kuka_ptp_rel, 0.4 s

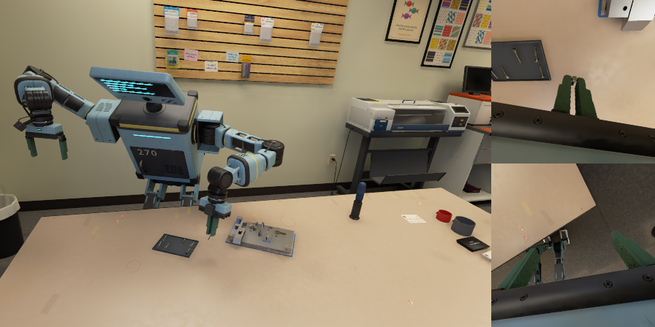R joints 9 128 36 117 125 -82 43, 415 -311 291, 0 0 -100, 0 -100 0, 110. L joints 114 67 -89 110 -98 74 19, 517 339 89, 21 -9 -97, 43 90 1, 8. Torso joints 361. Base. Camera 1389 478 731, -92 -3 -38, -7 100 7

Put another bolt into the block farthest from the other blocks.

R: PTP_REL {A1 -0.07, A2 -0.02, A3 -0.04, A4 0.02, A5 -0.05, A6 0.06, A7 -0.01}
L: PTP_REL {A1 4.35, A2 -3.74, A3 -3.00, A4 -17.28, A5 4.09, A6 20.10, A7 -29.11}
L: GRIP(6.4)
